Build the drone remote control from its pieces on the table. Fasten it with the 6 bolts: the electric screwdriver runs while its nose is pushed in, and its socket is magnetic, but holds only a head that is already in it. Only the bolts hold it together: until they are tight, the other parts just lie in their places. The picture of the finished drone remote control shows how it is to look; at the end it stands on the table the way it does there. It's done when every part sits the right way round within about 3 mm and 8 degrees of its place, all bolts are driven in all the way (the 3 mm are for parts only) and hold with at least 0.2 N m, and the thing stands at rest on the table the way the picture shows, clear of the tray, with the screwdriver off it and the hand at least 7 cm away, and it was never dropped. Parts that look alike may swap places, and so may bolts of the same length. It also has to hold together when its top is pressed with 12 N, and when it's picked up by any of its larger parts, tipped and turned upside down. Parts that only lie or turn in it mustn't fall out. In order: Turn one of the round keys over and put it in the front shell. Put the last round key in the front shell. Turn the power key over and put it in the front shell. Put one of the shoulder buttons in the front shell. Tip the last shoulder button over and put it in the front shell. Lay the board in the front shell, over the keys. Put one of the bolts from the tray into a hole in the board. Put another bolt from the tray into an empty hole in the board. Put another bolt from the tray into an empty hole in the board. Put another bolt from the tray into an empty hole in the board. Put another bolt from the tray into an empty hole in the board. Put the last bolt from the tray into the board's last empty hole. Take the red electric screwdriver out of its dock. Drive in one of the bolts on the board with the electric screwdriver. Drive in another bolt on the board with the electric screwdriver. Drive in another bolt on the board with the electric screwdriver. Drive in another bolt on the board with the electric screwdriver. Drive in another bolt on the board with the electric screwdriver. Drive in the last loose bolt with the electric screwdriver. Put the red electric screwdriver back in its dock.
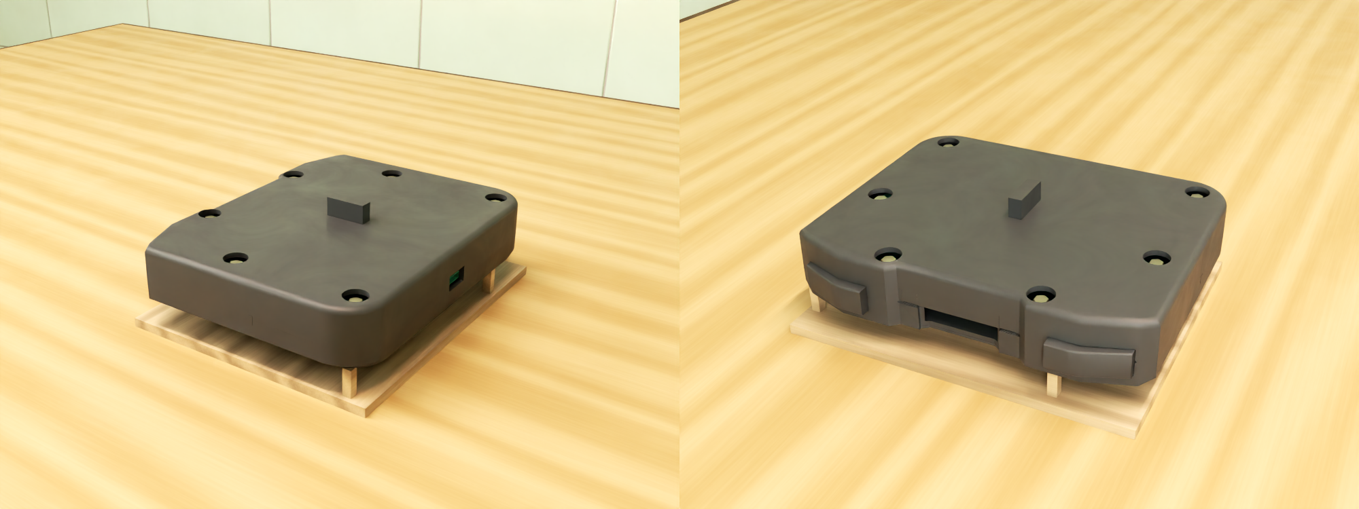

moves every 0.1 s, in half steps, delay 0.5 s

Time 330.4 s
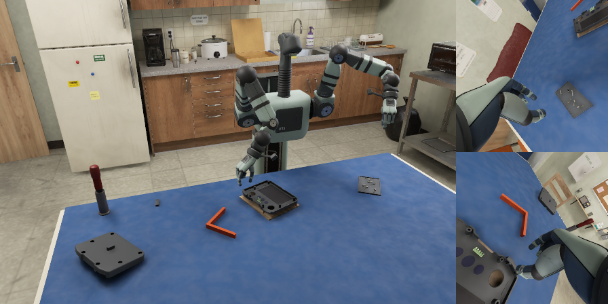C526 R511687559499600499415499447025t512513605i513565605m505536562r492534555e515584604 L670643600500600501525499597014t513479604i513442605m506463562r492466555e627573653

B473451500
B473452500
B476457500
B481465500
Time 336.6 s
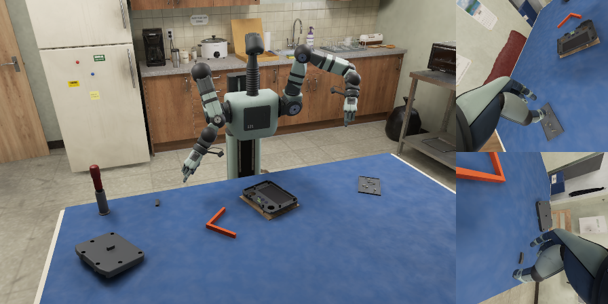C526 R450682565461590518461501408037t512505605i513573605m505536562r492534555e467582618 L631643610500600501525499597014t513479604i513442605m506463562r492466555e588573663

R456498496502472520500e468508503
R454500495502470520500
R452502497502470522500
R448506495500472520500
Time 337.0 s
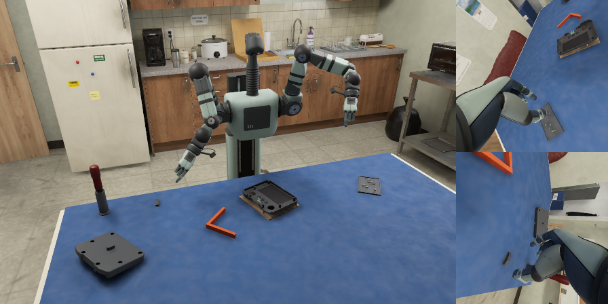C526 R440681564444582513481502402037t512505605i513573605m505536562r492534555e464582618 L631643610500600501525499597014t513479604i513442605m506463562r492466555e588573663

R446516495498476518500
R448526495499484512500
R458532496499490508500e465526488
R476528498e492518479
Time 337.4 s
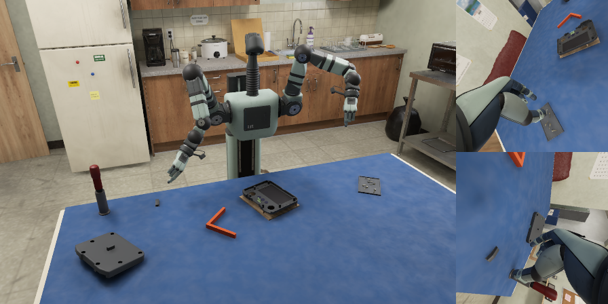C526 R430680562431572500503503400037t512505605i513573605m505536562r492534555e457583620 L631643610499600501525499597014t513479604i513442605m506463562r492466555e588573663

R490518501
R498506502
hold
hold
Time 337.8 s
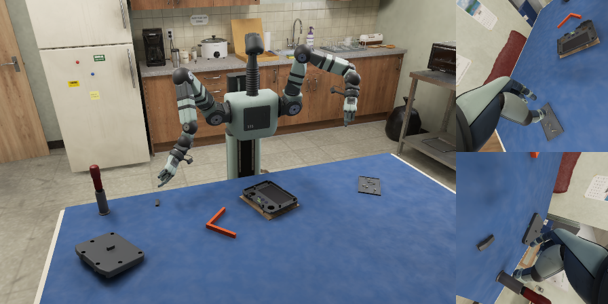C526 R419685560424564489517504402037t512505605i513573605m505536562r492534555e446588621 L631643610500600501525499597014t513479604i513442605m506463562r492466555e588573663

hold
hold
R502498502
hold
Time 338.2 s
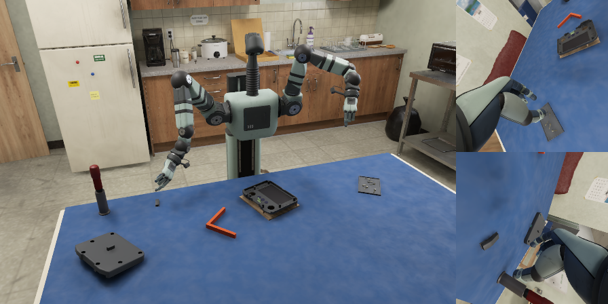C526 R417688560423563488519504402037t512505605i513573605m505536562r492534555e444590618 L631643610500600501525499597014t513479604i513442605m506463562r492466555e588573663

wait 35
R500500502
R500506502
R500510502
R502510500
R502508500
R500508502
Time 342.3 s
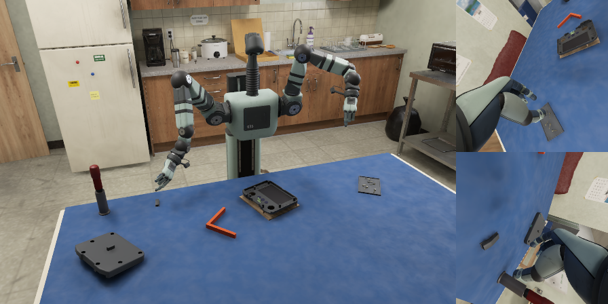C526 R417688560423563488519504402037t512505605i513573605m505536562r492534555e444590618 L631643610500600501525499597014t513479604i513442605m506463562r492466555e588573663

R500510502
R500510502
R500510502
R500510502
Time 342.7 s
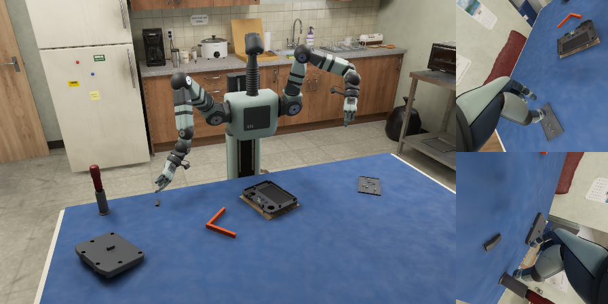C526 R417690560423563488519504402037t512505605i513573605m505536562r492534555e444592617 L631643610500600501525499597014t513479604i513442605m506463562r492466555e588573663

R500510502
R500508504
R500508504
R500510502
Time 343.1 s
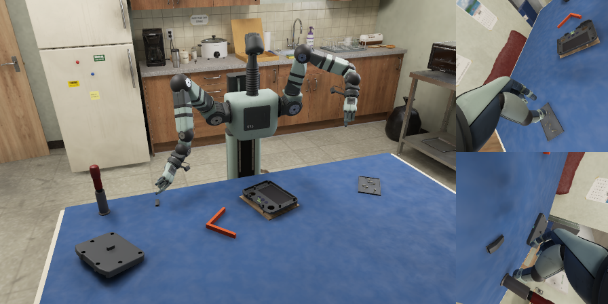C526 R417693560423563488519504402037t512505605i513573605m505536562r492534555e444594615 L631643610500600501525499597014t513479604i513442605m506463562r492466555e588573663

R500510502
R500510502
R500510502
R498508502
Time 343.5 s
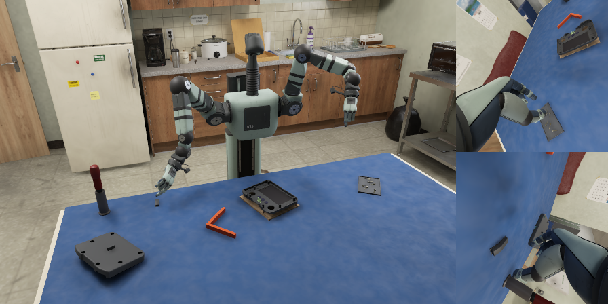C526 R416695560423563488519504402037t512505605i513573605m505536562r492534555e443595613 L631643610500600501525499597014t513479604i513442605m506463562r492466555e588573663

R500508502
R500510502
R500510502
R500510502
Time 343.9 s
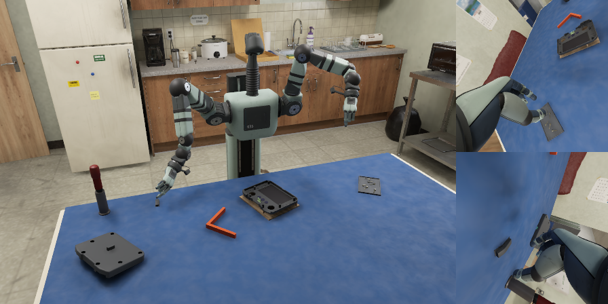C526 R416698560423563488519504402037t512505605i513573605m505536562r492534555e443597612 L631643610500600501525499597014t513479604i513442605m506463562r492466555e588573663

R500510502500502500500
R500510502
R500508502
R500510502
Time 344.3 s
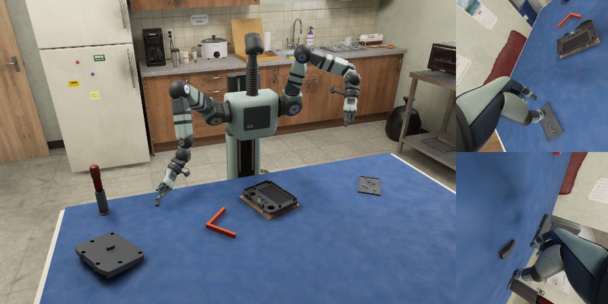C526 R416700560423563488519504402037t512505605i513573605m505536562r492534555e442599610 L631643610500600501525499597014t513479604i513442605m506463562r492466555e588573663

R500510502
R500508502
R500508502
R500510502
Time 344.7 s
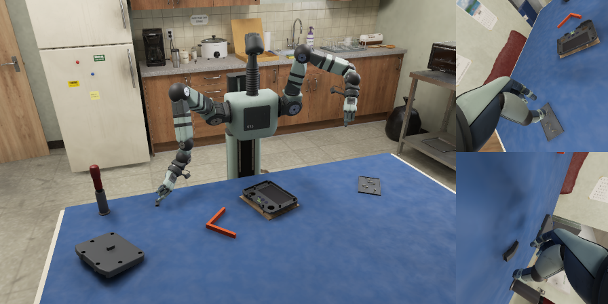C526 R416703560423563489518504402037t512505605i513573605m505536562r492534555e442601608 L631643610500600501525499597014t513479604i513442605m506463562r492466555e588573663

R500510502
R500510502
R500510502
R500510502498500500500
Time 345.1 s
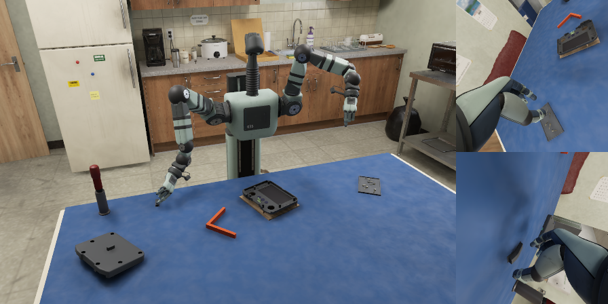C526 R416705560423563489518504402037t512505605i513573605m505536562r492534555e442603607 L631643610500600501525499597014t513479604i513442605m506463562r492466555e588573663

R500510502
R500508500
R500508500
R500506502
